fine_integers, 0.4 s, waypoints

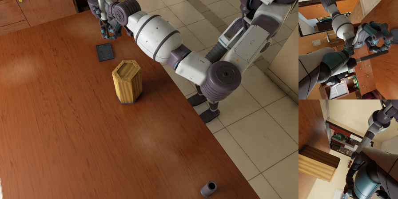R 729 -173 238, 57 81 -14, -81 58 11, 0, tips 25 51 133, 28 65 135, 9 56 79. L 795 -193 380, 80 -46 -39, 51 86 2, 0, tips 83 -118 97, 31 -51 97, 8 -43 82. Base. Camera 962 710 1008, -26 -49 -83, -89 46 1
72887,-17293,23843,-7364,16161,7884,0,2453,5056,13337,2788,6460,13490,900,5573,7872,79479,-19303,37962,5331,19155,-3260,0,8314,-11831,9737,3096,-5074,9748,772,-4338,8176,0,0,0

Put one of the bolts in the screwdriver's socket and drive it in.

72961,-17104,23889,-7718,16053,8181,0,2615,5562,13037,2883,6117,13278,898,5541,7872,79431,-19287,38023,5347,19212,-3249,0,8268,-11797,9830,3111,-5047,9112,681,-4691,7540,-9,12,-1
